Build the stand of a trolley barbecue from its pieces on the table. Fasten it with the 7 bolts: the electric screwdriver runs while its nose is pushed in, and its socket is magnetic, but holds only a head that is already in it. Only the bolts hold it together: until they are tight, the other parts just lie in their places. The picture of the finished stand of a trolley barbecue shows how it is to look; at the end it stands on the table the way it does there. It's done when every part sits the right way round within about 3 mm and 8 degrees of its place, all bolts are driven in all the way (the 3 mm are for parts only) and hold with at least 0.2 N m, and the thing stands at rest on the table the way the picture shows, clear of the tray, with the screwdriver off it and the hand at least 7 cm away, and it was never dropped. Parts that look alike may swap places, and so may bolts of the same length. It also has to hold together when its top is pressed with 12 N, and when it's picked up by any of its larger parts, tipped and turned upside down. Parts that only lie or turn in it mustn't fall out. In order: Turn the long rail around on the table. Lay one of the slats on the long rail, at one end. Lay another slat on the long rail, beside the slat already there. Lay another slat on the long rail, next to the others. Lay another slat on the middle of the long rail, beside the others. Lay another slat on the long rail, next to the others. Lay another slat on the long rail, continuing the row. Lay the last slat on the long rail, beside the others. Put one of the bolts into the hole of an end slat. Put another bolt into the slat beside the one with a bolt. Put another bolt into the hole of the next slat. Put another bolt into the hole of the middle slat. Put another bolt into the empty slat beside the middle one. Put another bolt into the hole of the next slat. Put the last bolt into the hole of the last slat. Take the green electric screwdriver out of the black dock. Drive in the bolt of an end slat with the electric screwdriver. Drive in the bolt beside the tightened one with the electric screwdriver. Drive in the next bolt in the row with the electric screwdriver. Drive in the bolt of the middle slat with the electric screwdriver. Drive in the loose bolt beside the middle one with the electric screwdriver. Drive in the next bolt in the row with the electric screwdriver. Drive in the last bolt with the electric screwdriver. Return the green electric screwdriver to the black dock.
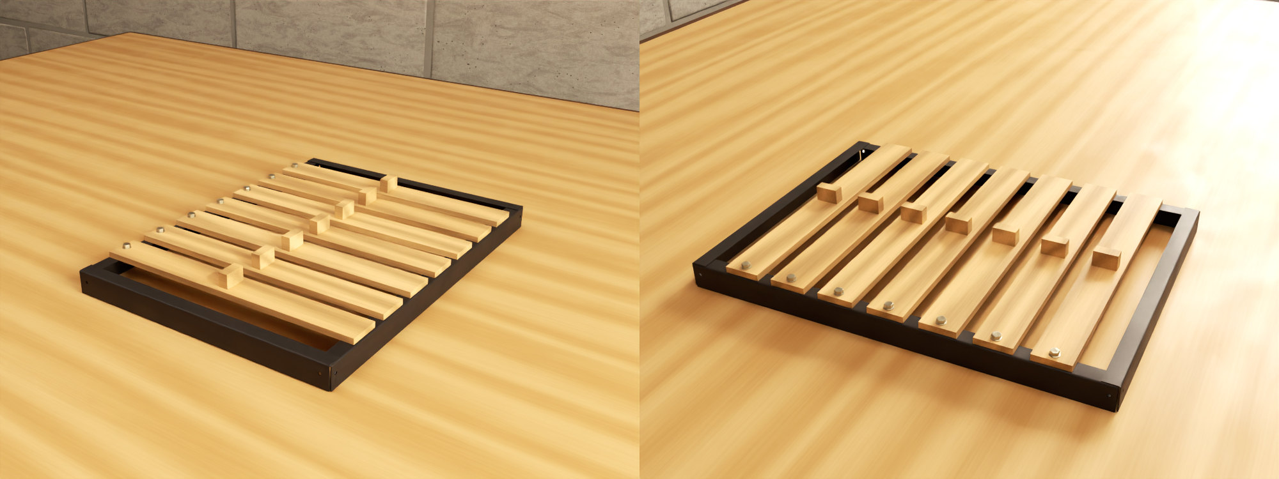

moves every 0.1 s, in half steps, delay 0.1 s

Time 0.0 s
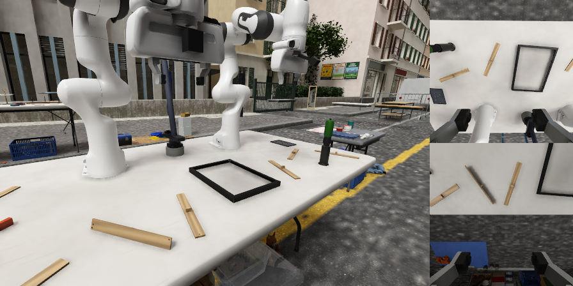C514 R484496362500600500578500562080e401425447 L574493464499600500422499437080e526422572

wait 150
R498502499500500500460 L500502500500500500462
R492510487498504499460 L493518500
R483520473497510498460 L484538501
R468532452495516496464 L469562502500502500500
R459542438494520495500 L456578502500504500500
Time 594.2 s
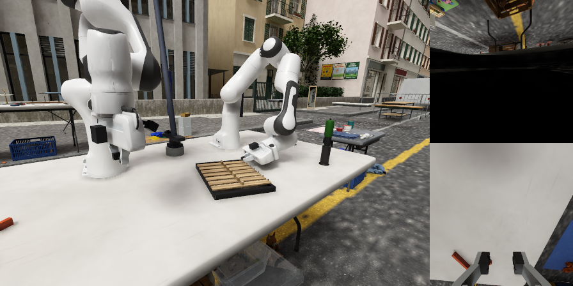C514 R443543373500600500574500433030e397423457 L535579486410533472529498404007e584452547

hold
hold
hold
hold
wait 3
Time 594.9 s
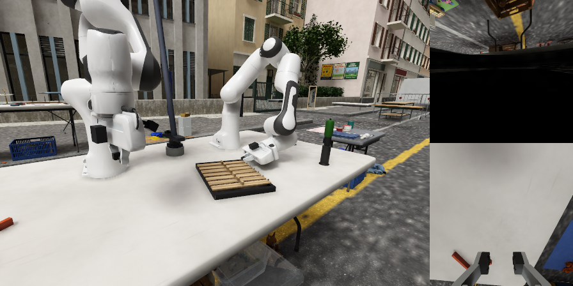C514 R443543373500600500574500433030e397423457 L535579486410533472529498404007e584452547

hold
hold
hold
hold
hold
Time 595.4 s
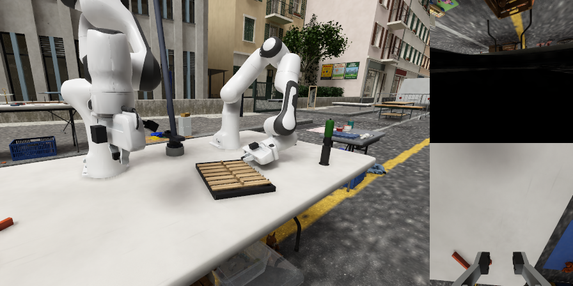C514 R443543373500600500574500433030e397423457 L535579486410533472529498404007e584452547

hold
hold
hold
hold
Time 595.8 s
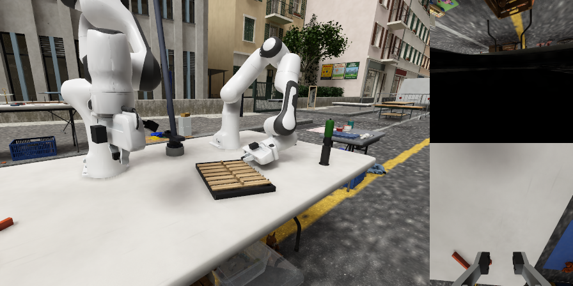C514 R443543373500600500574500433030e397423457 L535579486410533472529498404007e584452547

hold
hold
hold
hold
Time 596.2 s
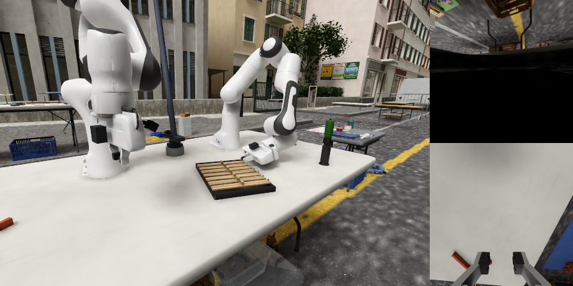C514 R443543373500600500574500433030e397423457 L535579486410533472529498404007e584452547

hold
hold
hold
hold
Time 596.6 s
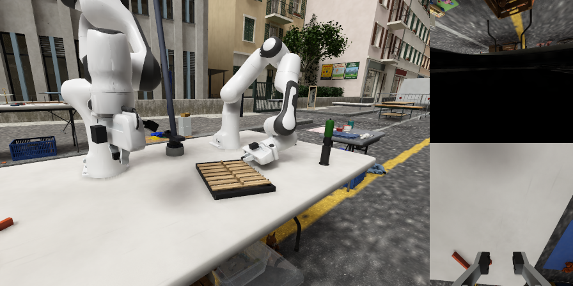C514 R443543373500600500574500433030e397423457 L535579486410533472529498404007e584452547

hold
hold
hold
hold
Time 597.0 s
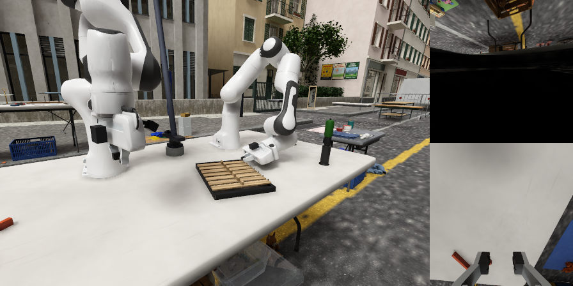C514 R443543373500600500574500433030e397423457 L535579486410533472529498404007e584452547

hold
hold
hold
hold
hold
